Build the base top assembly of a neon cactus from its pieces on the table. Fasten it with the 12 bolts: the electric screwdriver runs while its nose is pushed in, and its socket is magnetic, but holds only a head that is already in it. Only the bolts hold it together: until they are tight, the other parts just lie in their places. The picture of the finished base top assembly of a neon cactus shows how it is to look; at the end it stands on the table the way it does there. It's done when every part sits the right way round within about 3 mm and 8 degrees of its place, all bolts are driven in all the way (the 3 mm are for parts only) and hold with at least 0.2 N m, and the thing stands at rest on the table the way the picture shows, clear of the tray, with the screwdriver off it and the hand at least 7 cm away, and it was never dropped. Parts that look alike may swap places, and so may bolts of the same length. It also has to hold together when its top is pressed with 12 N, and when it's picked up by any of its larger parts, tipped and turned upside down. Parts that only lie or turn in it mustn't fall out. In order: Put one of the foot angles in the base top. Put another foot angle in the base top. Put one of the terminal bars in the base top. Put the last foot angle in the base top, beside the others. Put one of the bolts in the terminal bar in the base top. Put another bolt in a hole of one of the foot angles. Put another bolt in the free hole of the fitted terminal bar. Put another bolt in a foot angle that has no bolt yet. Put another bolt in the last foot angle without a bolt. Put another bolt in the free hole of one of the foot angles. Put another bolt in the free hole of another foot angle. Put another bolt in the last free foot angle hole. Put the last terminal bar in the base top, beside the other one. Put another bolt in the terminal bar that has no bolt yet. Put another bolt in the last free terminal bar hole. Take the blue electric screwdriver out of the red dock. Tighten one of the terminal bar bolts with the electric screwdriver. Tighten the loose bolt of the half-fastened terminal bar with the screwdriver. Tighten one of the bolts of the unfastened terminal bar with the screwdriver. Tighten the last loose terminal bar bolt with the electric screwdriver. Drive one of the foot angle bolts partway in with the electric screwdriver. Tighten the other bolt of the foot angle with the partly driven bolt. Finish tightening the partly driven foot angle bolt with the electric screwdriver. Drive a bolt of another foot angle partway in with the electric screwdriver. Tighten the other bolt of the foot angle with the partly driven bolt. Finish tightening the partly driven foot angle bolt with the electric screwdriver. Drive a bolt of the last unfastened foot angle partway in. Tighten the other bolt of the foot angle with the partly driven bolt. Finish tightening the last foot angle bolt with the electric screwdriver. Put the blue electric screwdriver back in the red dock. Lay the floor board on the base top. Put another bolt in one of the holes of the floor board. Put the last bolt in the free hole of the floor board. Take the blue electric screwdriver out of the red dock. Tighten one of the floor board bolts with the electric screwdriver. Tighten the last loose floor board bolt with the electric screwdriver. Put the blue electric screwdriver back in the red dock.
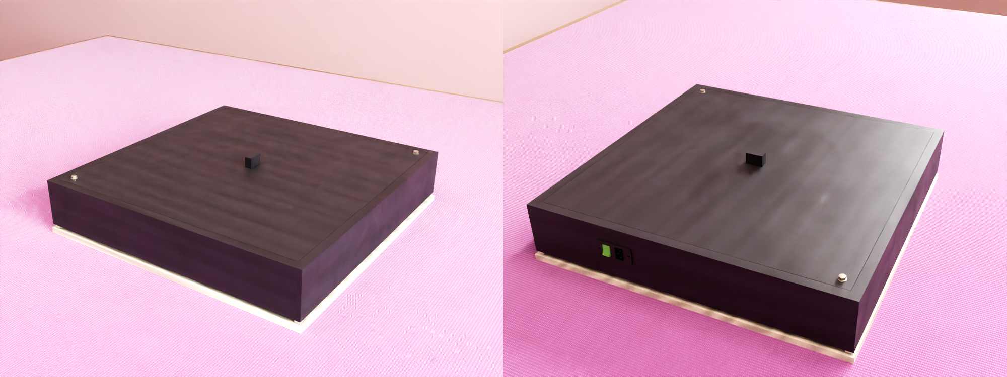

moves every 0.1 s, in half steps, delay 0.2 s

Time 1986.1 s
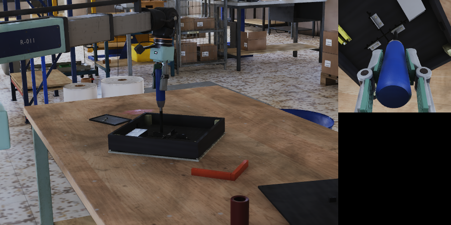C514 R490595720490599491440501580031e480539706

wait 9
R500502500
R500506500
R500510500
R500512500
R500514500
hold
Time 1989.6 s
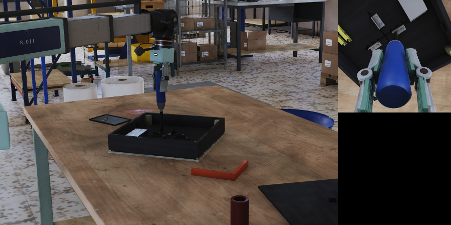C514 R490596720491599491440502580031e480540706

hold
hold
hold
hold
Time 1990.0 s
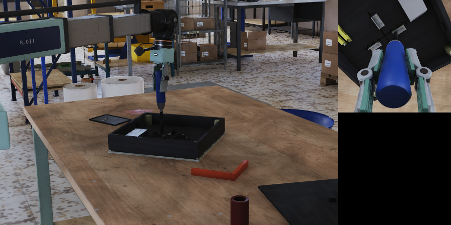C514 R490596720491599491440501580031e480540706

hold
R499506502
R502502504
R502498501
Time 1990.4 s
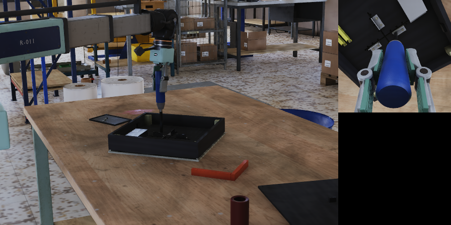C514 R490596720490599491440501580031e480540707

R498496499
R499498502
R502498501
hold
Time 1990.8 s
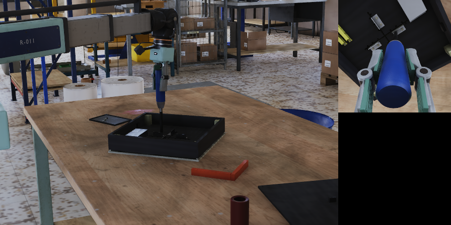C514 R490596720490599491440501580031e480540707

hold
hold
hold
hold
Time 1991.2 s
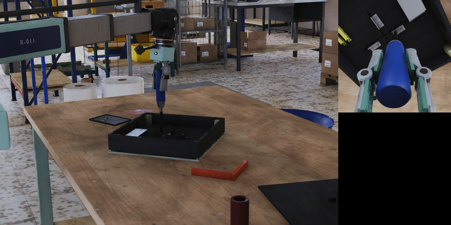C514 R490595720490599491440501580031e480539706

hold
hold
hold
hold
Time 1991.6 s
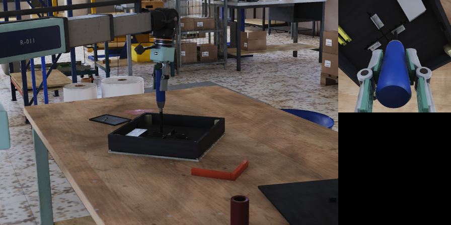C514 R490595720490599491440501580031e480539706

hold
hold
hold
hold
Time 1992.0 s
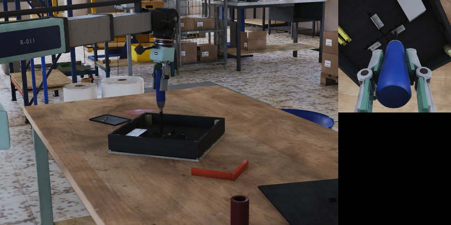C514 R490595720490599491440501580031e480539706

hold
hold
hold
hold
